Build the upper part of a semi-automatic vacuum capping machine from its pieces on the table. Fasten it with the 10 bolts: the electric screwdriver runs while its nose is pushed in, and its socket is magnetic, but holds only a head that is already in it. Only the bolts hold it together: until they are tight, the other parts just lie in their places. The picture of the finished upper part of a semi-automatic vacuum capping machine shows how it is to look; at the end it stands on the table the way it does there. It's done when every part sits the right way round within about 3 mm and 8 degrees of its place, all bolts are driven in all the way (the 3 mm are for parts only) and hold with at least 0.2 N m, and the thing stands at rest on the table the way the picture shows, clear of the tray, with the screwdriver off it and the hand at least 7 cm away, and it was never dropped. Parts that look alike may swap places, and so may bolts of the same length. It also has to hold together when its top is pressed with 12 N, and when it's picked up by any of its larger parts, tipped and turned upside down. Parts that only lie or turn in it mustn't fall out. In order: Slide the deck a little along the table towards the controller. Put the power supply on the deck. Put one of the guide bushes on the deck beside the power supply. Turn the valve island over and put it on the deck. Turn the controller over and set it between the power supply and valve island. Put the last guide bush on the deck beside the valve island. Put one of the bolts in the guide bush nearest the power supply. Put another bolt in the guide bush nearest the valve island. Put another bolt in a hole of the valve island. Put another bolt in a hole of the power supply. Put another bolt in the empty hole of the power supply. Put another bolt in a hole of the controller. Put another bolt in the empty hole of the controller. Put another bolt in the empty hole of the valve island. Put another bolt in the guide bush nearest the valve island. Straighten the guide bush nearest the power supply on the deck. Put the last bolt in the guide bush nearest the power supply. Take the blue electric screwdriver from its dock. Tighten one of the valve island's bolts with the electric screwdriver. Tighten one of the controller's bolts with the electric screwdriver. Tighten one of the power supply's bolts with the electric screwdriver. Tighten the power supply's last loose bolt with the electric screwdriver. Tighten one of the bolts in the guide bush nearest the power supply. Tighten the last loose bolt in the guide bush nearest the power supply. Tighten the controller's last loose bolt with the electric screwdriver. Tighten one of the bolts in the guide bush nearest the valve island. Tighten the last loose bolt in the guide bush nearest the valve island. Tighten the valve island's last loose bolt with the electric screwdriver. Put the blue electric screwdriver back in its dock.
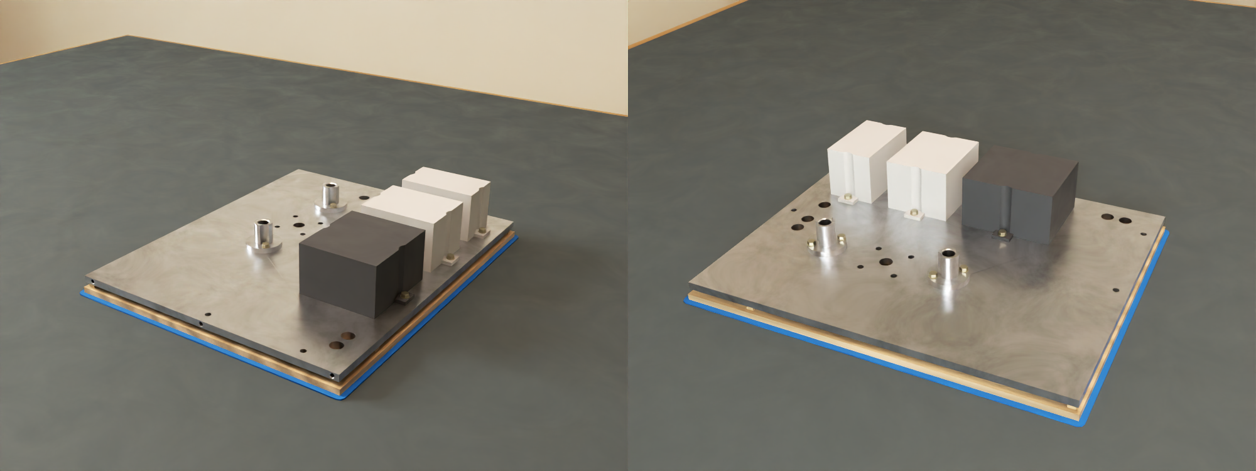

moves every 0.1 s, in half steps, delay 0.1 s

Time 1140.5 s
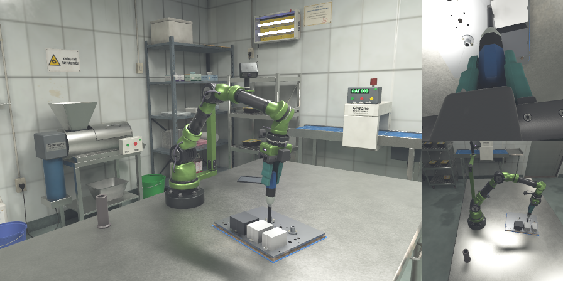C510 R544580493487599509418494443030e502509546

hold
R499514499
hold
hold
hold
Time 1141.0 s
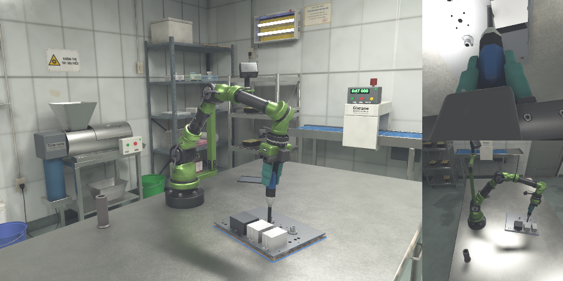C510 R544580493487599509418495443030e502509546

R499512501
hold
hold
hold
R499514499
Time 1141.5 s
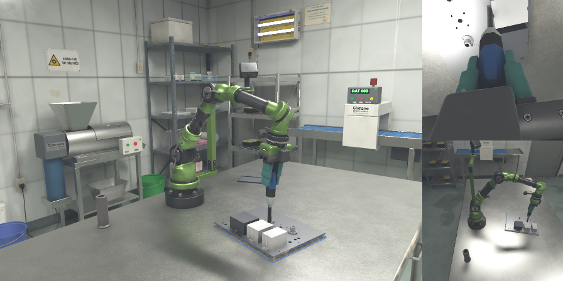C510 R544580493487599509418494443030e502508546

hold
hold
R499512501
hold
hold
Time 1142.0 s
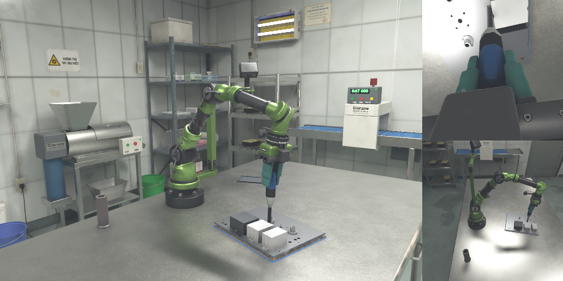C510 R544580493487599509418495443030e502509546

hold
R499514499
hold
hold
R499512501
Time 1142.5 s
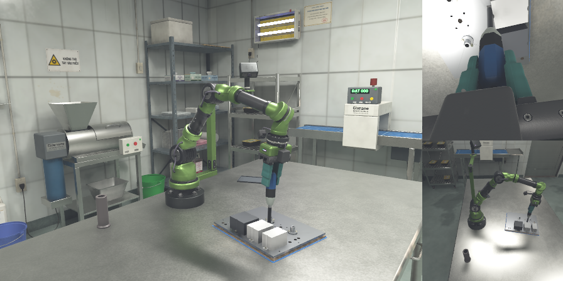C510 R544580493487599509418494443030e502509546

hold
hold
R499514499
hold
hold
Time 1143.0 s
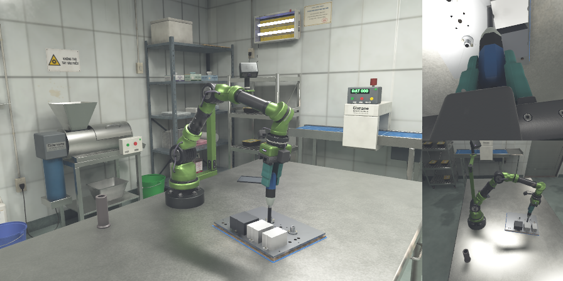C510 R544580493487599509418494443030e502509546

hold
R499514501
hold
hold
hold
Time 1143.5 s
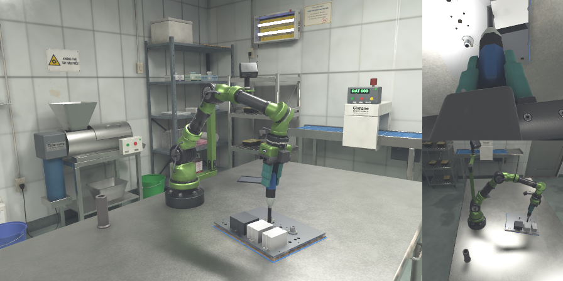C510 R544580493487599509418494443030e502509546

R499514499
hold
hold
R499514501
hold
